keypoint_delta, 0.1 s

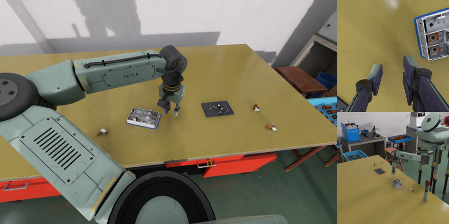R 14 453 378, 1 100 5, -87 -2 49, 31. Base. Camera 541, 0 77 63, 100 0 0

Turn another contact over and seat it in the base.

R550502493502500498510500510 B500500500
